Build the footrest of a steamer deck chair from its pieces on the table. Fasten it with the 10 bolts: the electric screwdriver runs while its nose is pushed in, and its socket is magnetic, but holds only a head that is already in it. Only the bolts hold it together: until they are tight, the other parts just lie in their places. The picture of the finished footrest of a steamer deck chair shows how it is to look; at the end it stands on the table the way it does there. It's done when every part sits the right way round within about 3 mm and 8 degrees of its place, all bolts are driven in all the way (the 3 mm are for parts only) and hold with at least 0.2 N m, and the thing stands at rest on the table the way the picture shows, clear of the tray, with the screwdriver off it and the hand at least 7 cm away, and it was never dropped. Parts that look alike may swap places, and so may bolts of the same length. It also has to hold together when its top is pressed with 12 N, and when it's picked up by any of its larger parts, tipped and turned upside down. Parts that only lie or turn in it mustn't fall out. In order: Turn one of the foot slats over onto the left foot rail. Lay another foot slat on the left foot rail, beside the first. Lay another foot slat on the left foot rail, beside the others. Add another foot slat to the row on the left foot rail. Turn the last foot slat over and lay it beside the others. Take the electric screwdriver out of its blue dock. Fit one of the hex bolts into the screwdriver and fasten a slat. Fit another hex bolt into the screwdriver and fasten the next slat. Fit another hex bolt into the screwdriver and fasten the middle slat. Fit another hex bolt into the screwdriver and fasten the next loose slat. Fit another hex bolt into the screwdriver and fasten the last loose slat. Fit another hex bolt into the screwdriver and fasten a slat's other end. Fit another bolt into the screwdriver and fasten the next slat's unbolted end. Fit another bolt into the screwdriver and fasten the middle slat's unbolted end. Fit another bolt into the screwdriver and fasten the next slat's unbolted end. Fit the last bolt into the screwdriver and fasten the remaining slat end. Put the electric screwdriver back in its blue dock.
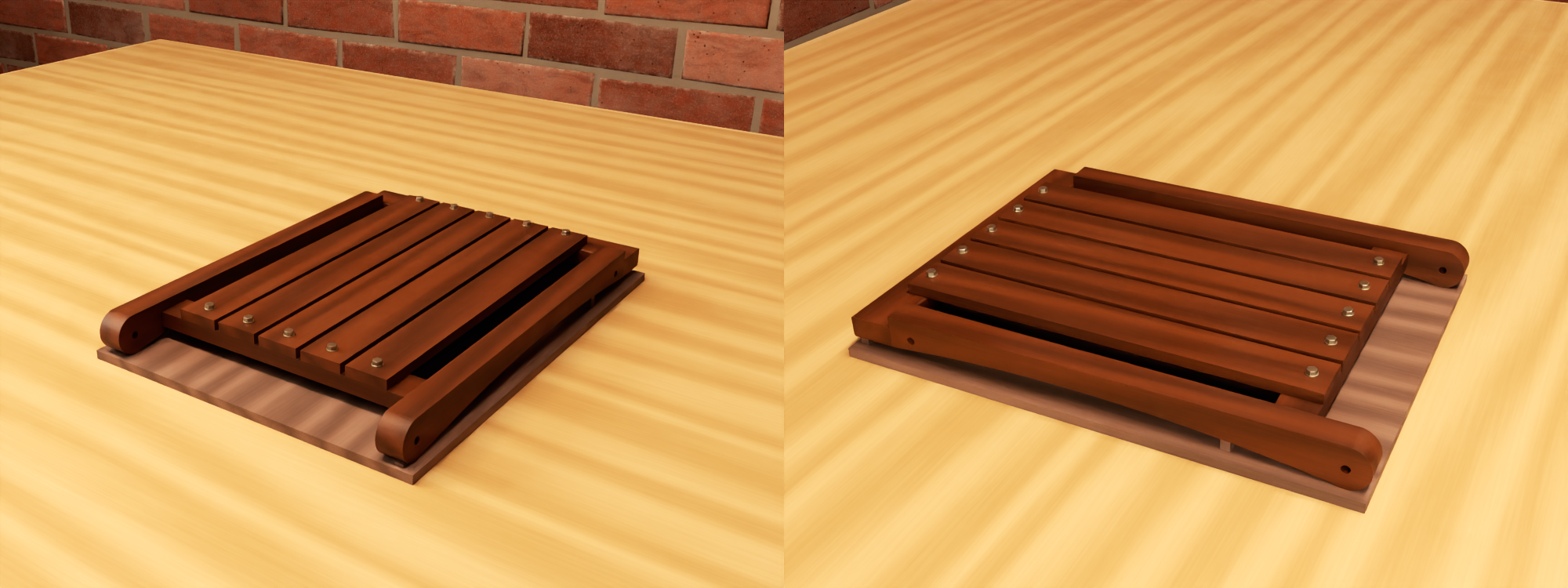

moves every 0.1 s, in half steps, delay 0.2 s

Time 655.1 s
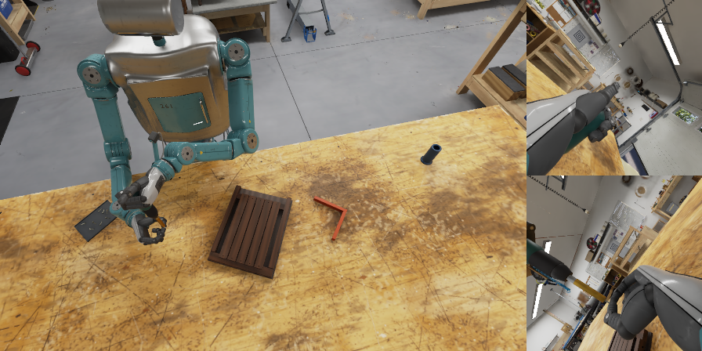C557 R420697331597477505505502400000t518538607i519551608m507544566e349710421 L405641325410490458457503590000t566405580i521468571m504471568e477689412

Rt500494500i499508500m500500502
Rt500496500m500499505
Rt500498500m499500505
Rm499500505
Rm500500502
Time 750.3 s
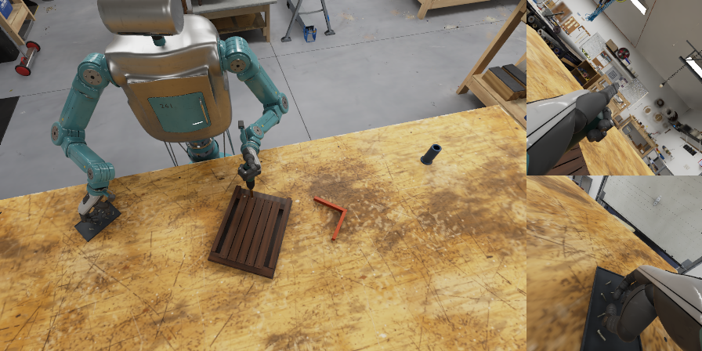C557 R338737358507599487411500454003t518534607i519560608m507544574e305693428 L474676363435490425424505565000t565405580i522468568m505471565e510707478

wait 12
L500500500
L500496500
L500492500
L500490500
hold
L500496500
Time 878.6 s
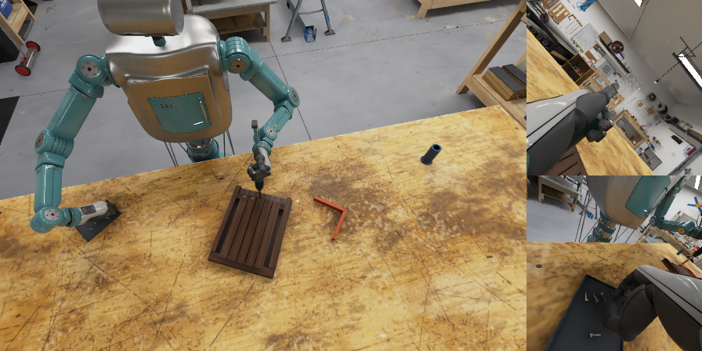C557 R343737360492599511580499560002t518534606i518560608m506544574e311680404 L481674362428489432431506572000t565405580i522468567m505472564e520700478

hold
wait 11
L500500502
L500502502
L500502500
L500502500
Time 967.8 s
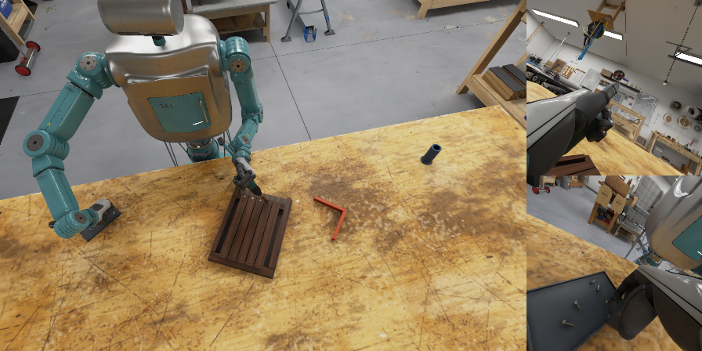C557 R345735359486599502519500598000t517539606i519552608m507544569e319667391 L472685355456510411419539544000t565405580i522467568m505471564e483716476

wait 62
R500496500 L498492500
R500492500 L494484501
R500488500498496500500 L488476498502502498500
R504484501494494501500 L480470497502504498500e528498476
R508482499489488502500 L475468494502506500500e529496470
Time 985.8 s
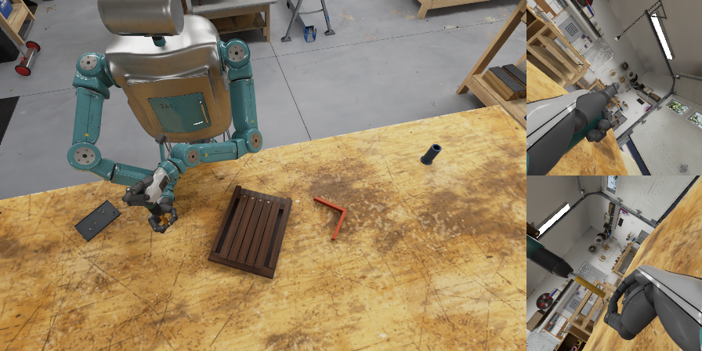C557 R419705335575477438437502422000t518539606i520551608m507544568e347673384 L403648331407492465464506593000t565405580i522468568m505472564e480694416

Rt501506497i501495497m500500497
R500498500m500501498
Rm500501498
hold
hold
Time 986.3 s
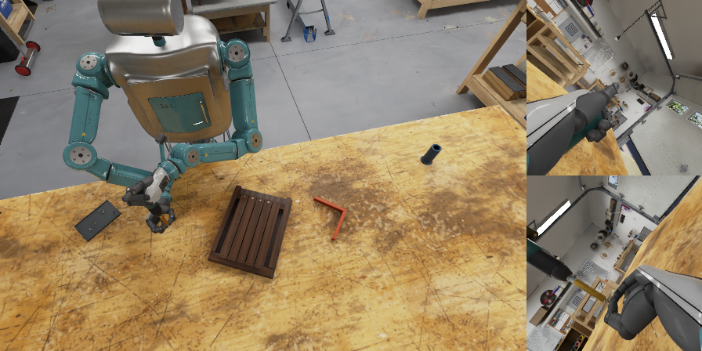C557 R419704335577478440439502421000t518539606i519551608m507545564e346672384 L403648331407492465464506593000t565405580i522468568m505472564e480694416

hold
hold
hold
hold
hold
Rm500500499
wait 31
R500500500500502500500
R502500500500506500500
R504500501500508500500
R502498500
hold
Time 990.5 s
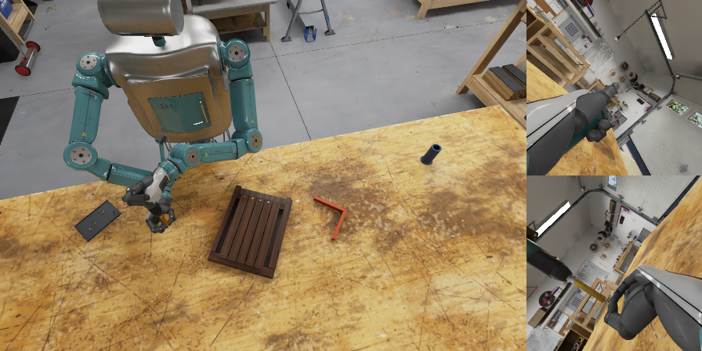C557 R419704335575477438436502423000t518539606i519551608m507545562e347673384 L403648331407492465464506593000t565405580i522468568m505472564e480694416

R498496500
hold
R500496502
hold
R500496500t500505497
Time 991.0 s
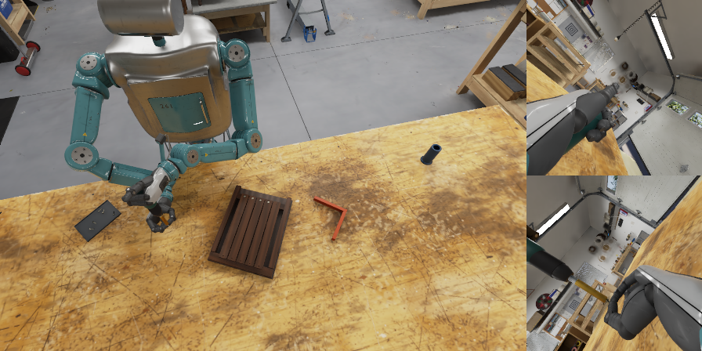C557 R419704335574478437435502424000t518539606i519551608m507545562e347673384 L403648331407492465464506593000t565405580i522468568m505472564e480694416

hold
hold
Ri501494496
hold
hold
hold
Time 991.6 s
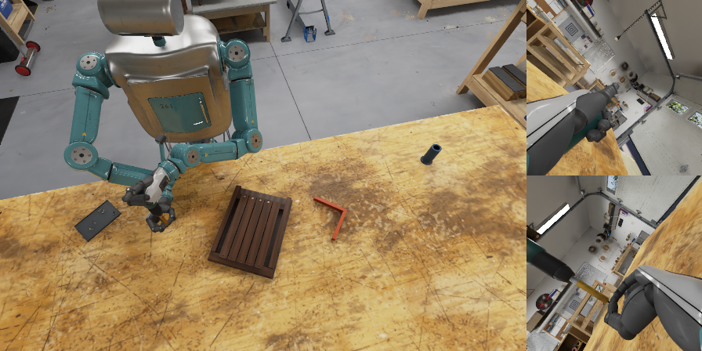C557 R419703335574478437435502424000t517539606i519551608m507545562e347672384 L403648331407492465464506593000t565405580i522468568m505472564e480694416

R500498500t500504498i501495497
Ri501496497
Rt500503499i501496498m500500501
hold
R500502500i500497498m500500502
R500508500
R500510502m499499502
Ri501497498
hold
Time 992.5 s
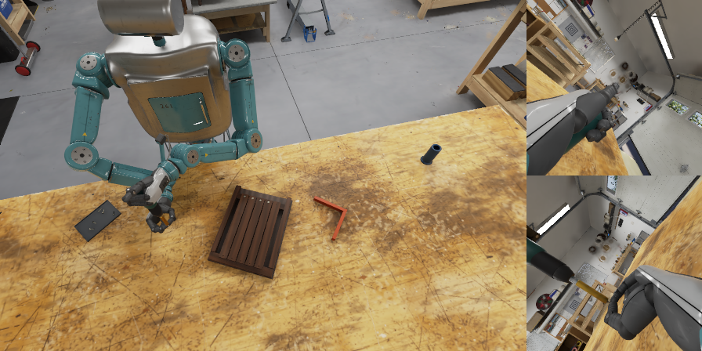C557 R419704335574477437435502424000t517539606i519551608m507545565e347673384 L403649331407492465464506593000t565405580i522468567m505472564e480694416

Rm500500501
Rt500502499
R500502500i500497498
Rt500501500i500499500
Rt500499500i500501500m500500499
Ri500502500
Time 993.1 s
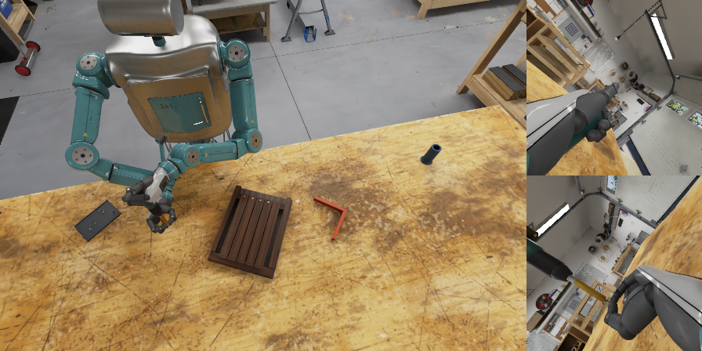C557 R419705335574478437435502424000t517539607i519551608m506544566e347673384 L403648331407492465464506593000t565405580i522468567m505472564e480694416

Rt500498500i500503500
Rt500496500i499506500m500500502
Rt500495500i499507500m500499505
Rt500498500m500500506
Rm500500505
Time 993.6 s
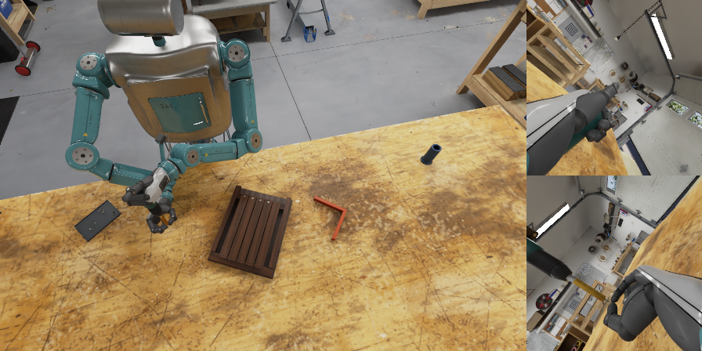C557 R419705335574478437435502424001t517535606i519557608m506544568e347673384 L403648331407492465464506593000t565405580i522468567m505472564e480694416

Rm500500502
Rm500500502
Rm500500502
hold
hold
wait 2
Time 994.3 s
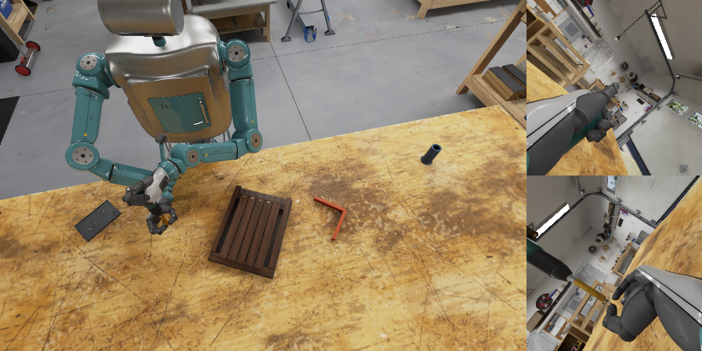C557 R419704335574478437435502424002t517535607i518560608m506543574e347673384 L403648331407492465464506593000t565405580i522468567m505472564e480694416

hold
hold
hold
hold
hold
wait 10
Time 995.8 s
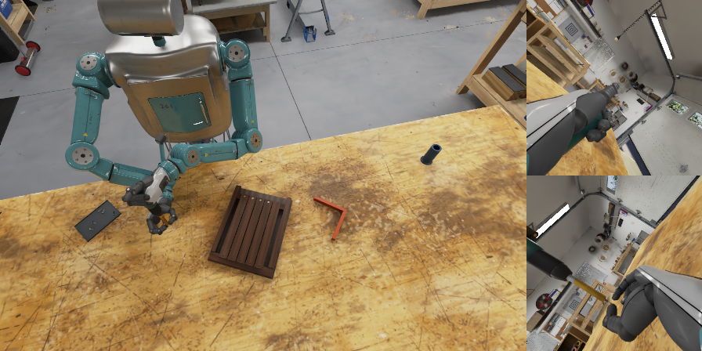C557 R419705335574478437435502424002t517535607i518560608m506543574e347673384 L403648331407492465464506593000t565405580i522468567m505472564e480694416

hold
hold
hold
hold
hold
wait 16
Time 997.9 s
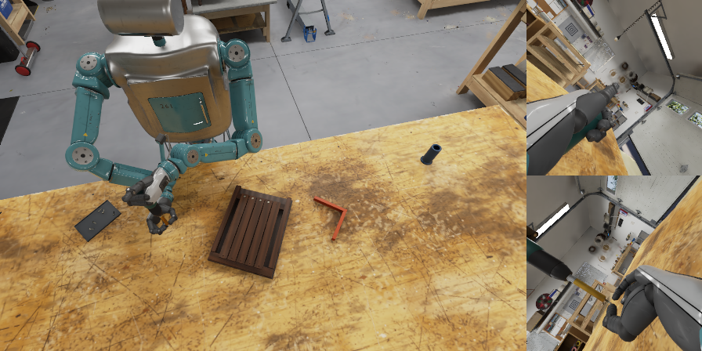C557 R419705335574478437435502424002t517535607i518560608m506543574e347673384 L403648331407492465464506593000t565405580i522468567m505472564e480694416

hold
hold
hold
hold
hold
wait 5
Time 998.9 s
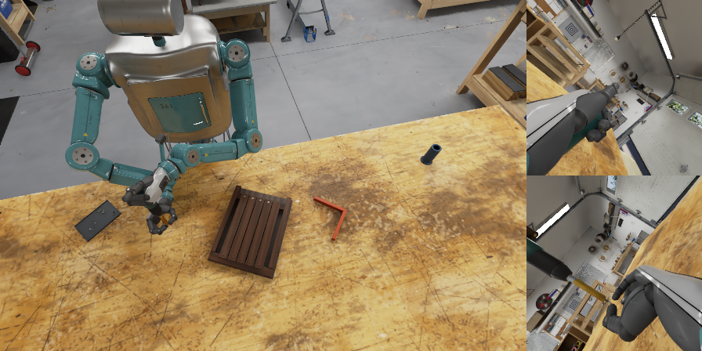C557 R419705335574478437435502424002t517535607i518560608m506543574e347673384 L403648331407492465464506593000t565405580i522468567m505472564e480694416

hold
hold
hold
hold
hold
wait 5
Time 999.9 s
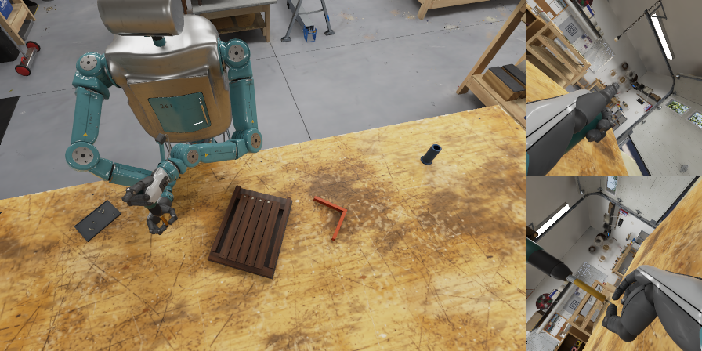C557 R419705335574478437435502424002t517535607i518560608m506543574e347673384 L403648331407492465464506593000t565405580i522468567m505472564e480694416

hold
hold
hold
hold
hold
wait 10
